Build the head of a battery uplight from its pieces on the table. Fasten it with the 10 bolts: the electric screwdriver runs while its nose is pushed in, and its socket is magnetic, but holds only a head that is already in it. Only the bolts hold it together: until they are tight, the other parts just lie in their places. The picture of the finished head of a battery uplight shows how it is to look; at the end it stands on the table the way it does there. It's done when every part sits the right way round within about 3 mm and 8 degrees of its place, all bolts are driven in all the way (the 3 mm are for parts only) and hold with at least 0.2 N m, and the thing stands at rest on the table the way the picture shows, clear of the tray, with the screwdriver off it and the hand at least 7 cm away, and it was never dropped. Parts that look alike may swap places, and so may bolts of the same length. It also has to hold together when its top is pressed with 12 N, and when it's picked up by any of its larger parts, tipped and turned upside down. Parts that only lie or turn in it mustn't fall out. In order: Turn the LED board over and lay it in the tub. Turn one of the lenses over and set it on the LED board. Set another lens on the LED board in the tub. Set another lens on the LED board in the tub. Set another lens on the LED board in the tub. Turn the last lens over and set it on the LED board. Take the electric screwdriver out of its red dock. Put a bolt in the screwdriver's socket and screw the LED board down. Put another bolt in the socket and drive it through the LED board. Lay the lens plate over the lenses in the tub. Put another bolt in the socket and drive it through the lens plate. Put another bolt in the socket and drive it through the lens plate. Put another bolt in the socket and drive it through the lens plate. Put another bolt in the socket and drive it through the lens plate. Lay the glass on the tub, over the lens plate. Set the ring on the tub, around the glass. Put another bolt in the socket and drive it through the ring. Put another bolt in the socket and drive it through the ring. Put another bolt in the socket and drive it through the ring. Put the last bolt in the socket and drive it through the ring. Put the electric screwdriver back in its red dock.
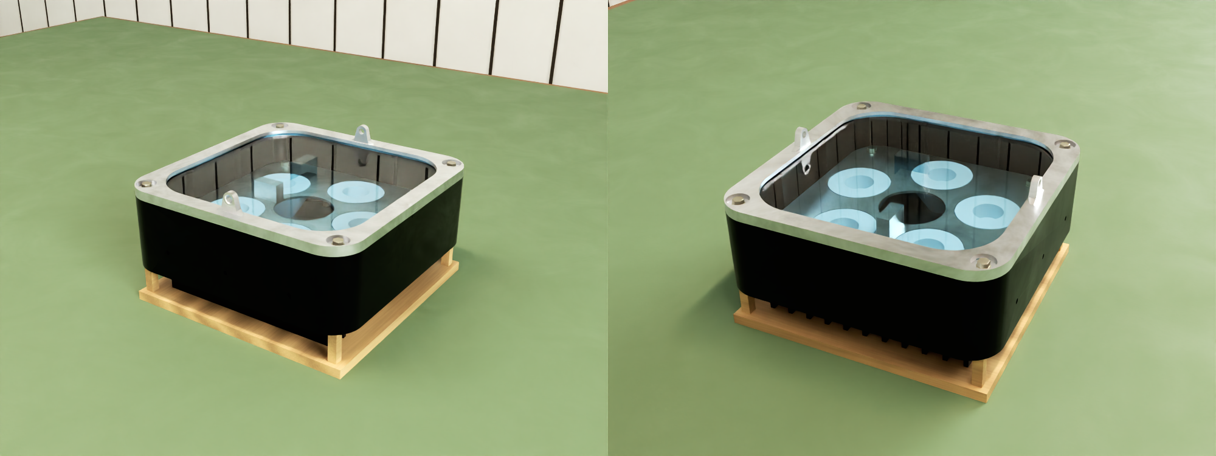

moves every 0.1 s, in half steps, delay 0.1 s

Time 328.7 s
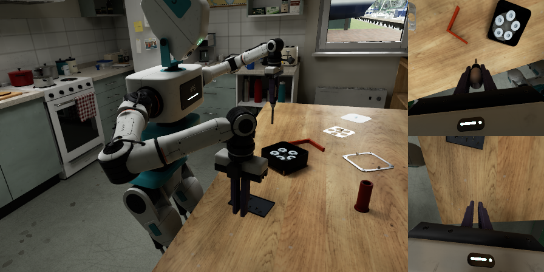C522 R524624408498600501584502446012e453576396 L581601596501600500447501415029e532561646

R522500514498494499500 L489498524499494502500 B500500552
R520500513500494500500 L489498521499494502500 B500500557
R517500514500496500500 L488498518500496500500 B500500562
R516500513500496500500 L486498517500496500500 B500500566
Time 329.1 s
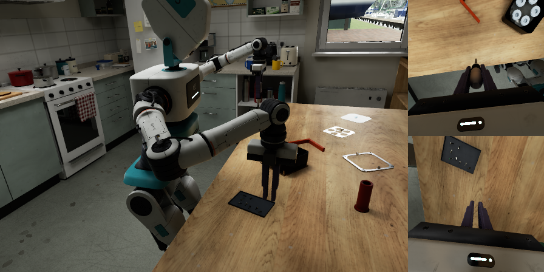C522 R549624426498600500594502465012e481577400 L565601621501600500466500406029e507562660

R515500515501496498500 L487498516500496500500 B500500570
R513500514501496498500 L488498514500496500500 B500500573
R511500513498496499500 L487498511 B500500576
R508498511 L488498509500498500500 B500500579
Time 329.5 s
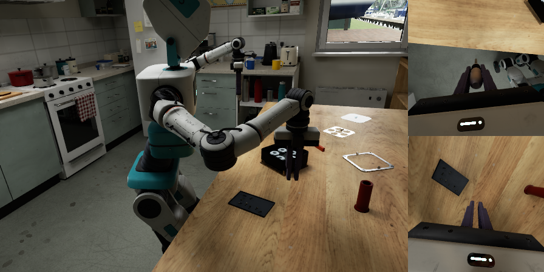C522 R573624454498600500599502490012e513577412 L539601647501600500490500400029e473562670

R506498510500498500500 L489500508502496501500 B500500581
R504500509 L490500506 B500500582
R503500506501498498500 L494498503 B500500583
R502500505 L495498502 B500500583
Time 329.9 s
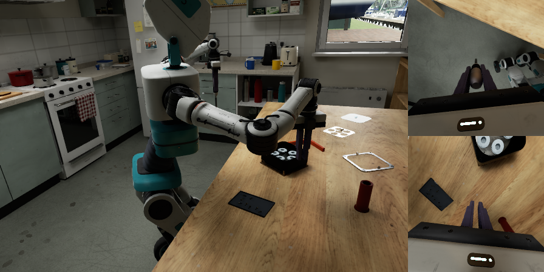C522 R589624489498600500599502517012e543577433 L506601667500600501517501402029e436563671

B500500583
B500500583
R500500500 L500498500 B500500583
R501500498500500500500 B500500581
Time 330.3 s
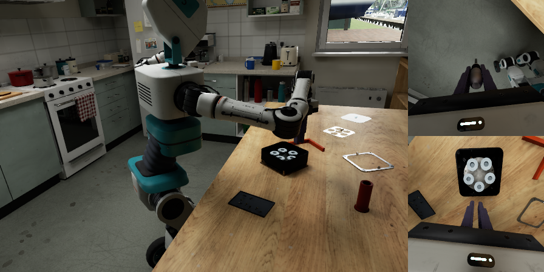C522 R596624526499600499591501541012e565577460 L470601676500600501542501409029e401563662

R500500496 L503498499 B500500579
R500500491 L508498498 B500500576
R501500489500502500500 L512498499500502500500 B500500573
R502500488 L513498500 B500500570
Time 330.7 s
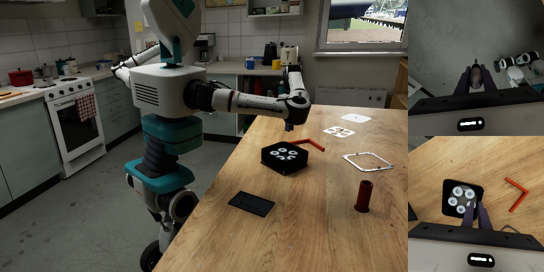C522 R594624559499600499579502561012e579577488 L437601676500600501562501421029e373562648

R502500488500504500500 L513498500500502500500 B500500567
R503500486 L513498500500504500500 B500500563
R504500484500504500500 L516498504500504500500 B500500558
R506500480 L518498505500504500500 B500500553
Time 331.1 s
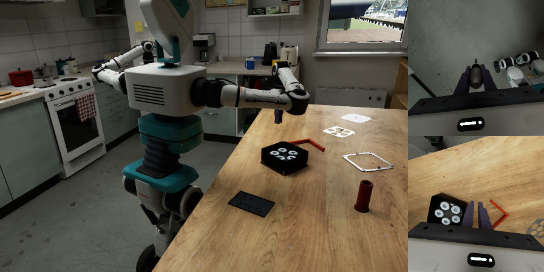C522 R587624583499600498568502574012e586577510 L412601672500600501574501433029e354562632

R507500479500504500500 L520498504500504500500 B500500548
R507500479502504501500 L522498505500504500500 B500500543
R510500478502504501500 L523498508500504500500 B500500537
R511500479500506500500 L523500508500504500500 B500500531
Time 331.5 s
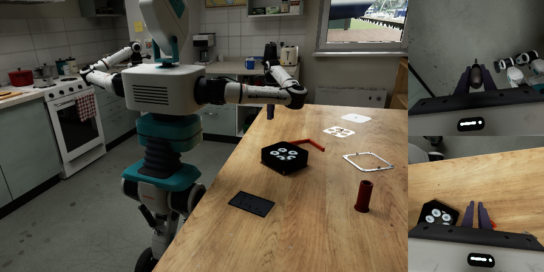C522 R581624596499600499559501580012e588576523 L398601667500600501581500441029e345561622

R512500477500506500500 L525500509500506500500 B500500526
R511500476500506500500 L524498511500506500500 B500500520
R512500474500506500500 L527498510500506500500 B500500513
R514500474500506500500 L528498511502506501500 B500500506
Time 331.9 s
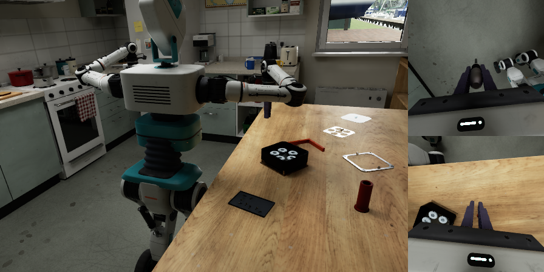C522 R579623599499600499558501581012e589575527 L395601666500600500582500443029e343561619

R514500474500504500500 L528498511502506501500
R511500479500504500500 L523498508500504500500
R507500488 L513498505
R502500492500502500500 L505498503501502498500
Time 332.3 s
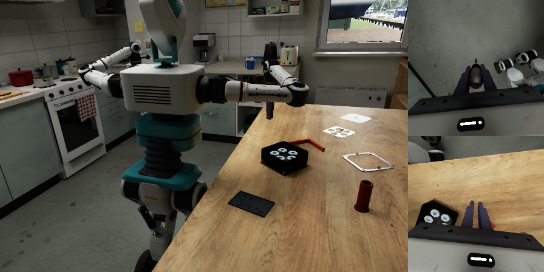C522 R582624595499600499560501580012e589574522 L400601667500600501580501440029e346560622

L502498501
L500498500500500500500
hold
hold
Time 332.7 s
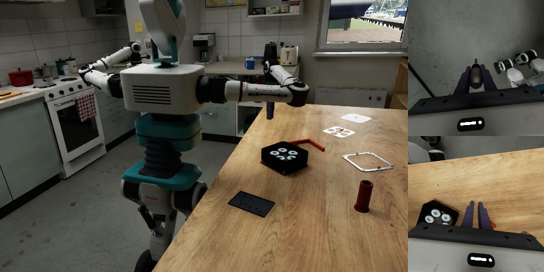C522 R582624595499600499561501579012e589574521 L400601668500600501580500440029e346560622

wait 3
B501500500
B506500500
B514500500
B522500499
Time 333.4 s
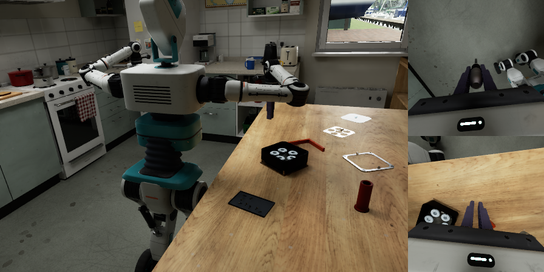C522 R583623597500600499561501579012e590574524 L401601670500600501580501440029e347560624

B529500499
L502500501 B536500499
B543500500
B548500499
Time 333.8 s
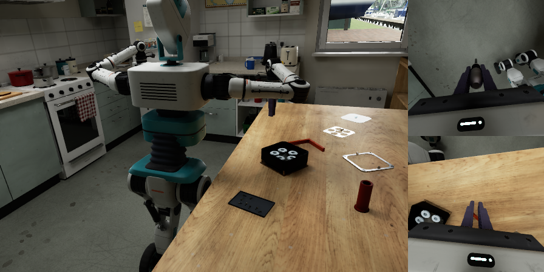C522 R589623611500600499561501579012e596574538 L407601684500600501580501440029e353561639

B553500499
R501500498 L502498501 B558500499
B563500499
B566500499
